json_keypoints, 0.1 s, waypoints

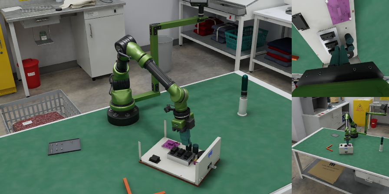R 460 88 91, 10 9 -99, -39 92 5, 5. Camera 1417 -569 905, -79 40 -46, 47 88 -4
{"arm": {"points": [447.4, 77.2, 209.7, 464.5, 76.8, 90.2, 454.7, 100.1, 91.4]}}

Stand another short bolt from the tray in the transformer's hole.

{"arm": {"points": [458.0, 94.3, 205.1, 483.7, 94.9, 87.1, 472.7, 119.2, 87.9]}}
